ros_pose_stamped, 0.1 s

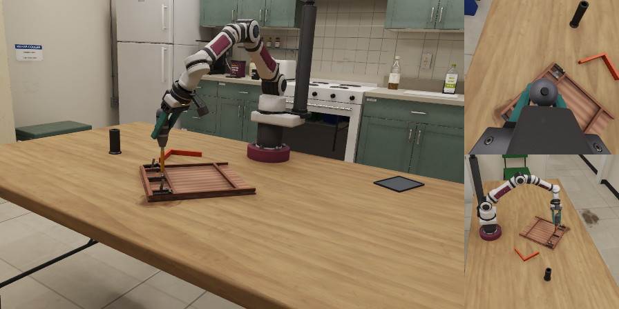R 506 -111 158, 1 -54 -84, -100 -2 0, 35. Camera 1334 661 406, -82 -51 -26, -54 84 5
pose: {position: {x: 0.5060, y: -0.1107, z: 0.1580}, orientation: {x: 0.684, y: -0.674, z: 0.199, w: 0.197}}
gripper: {position: 0.0352}

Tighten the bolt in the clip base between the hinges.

pose: {position: {x: 0.5059, y: -0.1104, z: 0.1592}, orientation: {x: 0.684, y: -0.674, z: 0.199, w: 0.196}}
gripper: {position: 0.0252}
